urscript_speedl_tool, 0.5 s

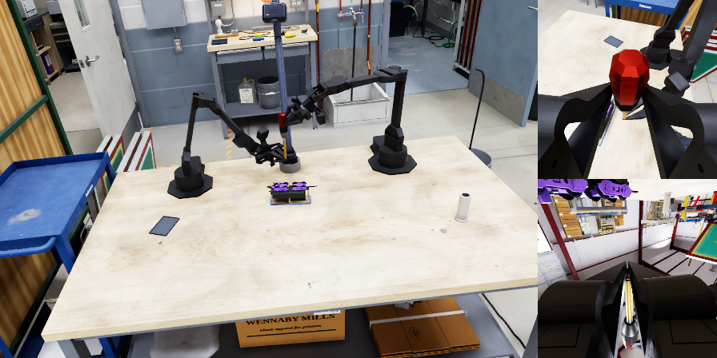R -10 850 1544, 68 -7 -73, 73 1 69, 2. L 2 683 1536, -81 57 -15, -21 -3 98, 30. Camera 1003, -5 52 85, 100 9 0

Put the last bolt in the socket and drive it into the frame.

speedl(in_tool([0.000, 0.001, 0.000, 0.00, 0.00, 0.00]), a=5) # right
rq_move(255) # right
speedl(in_tool([0.010, 0.001, -0.009, 0.00, -0.01, 0.00]), a=5) # left
rq_move(178) # left
